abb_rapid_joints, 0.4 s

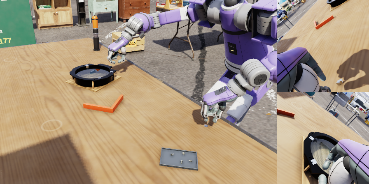R joints 88 59 -57 106 46 -68 47, 591 -269 81, 5 0 -100, 100 -3 5, 5, tips 17 33 106, 18 62 108, 7 43 74, -10 40 66. L joints 103 78 -84 102 97 -43 -23, 511 319 49, 1 0 -100, -76 65 0, 6, tips 15 -31 124, 16 -62 126, 6 -43 74, -10 -40 66. Torso joints 333. Base. Camera 1132 815 531, -47 -76 -45, -85 52 2
T_ROB_R: MoveAbsJ [87.6,58.6,-56.6,105.5,45.8,-68.1,46.5], vmax, fine, tool0;
T_ROB_R: g_MoveTo 5.1;
T_ROB_R: Set_thumb [17.5,32.5,106.5];
T_ROB_R: Set_index [17.8,62.1,108.0];
T_ROB_R: Set_middle [6.6,43.2,74.1];
T_ROB_R: Set_ring [-10.1,40.4,65.7];
T_ROB_L: MoveAbsJ [103.1,77.5,-84.0,102.0,96.8,-42.6,-22.7], vmax, fine, tool0;
T_ROB_L: g_MoveTo 6.2;
T_ROB_L: Set_thumb [14.9,-31.4,124.5];
T_ROB_L: Set_index [15.5,-61.8,125.6];
T_ROB_L: Set_middle [6.4,-43.5,74.2];
T_ROB_L: Set_ring [-10.1,-40.4,65.8];
Set_torso [333.3];
Set_base [0.0,0.0,0.0];

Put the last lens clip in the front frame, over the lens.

T_ROB_R: Set_thumb [17.4,32.6,106.5];
T_ROB_R: Set_index [17.7,61.6,108.0];
T_ROB_R: Set_middle [6.6,43.2,73.9];
T_ROB_R: Set_ring [-10.1,40.5,65.4];
T_ROB_L: MoveAbsJ [100.2,76.6,-84.6,102.7,98.1,-40.5,-28.1], vmax, fine, tool0;
T_ROB_L: g_MoveTo 6.4;
T_ROB_L: Set_thumb [14.9,-31.8,124.5];
T_ROB_L: Set_index [15.4,-61.8,125.6];
T_ROB_L: Set_middle [6.4,-43.4,73.9];
T_ROB_L: Set_ring [-10.2,-40.2,65.3];
Set_base [0.1,-0.2,0.0];
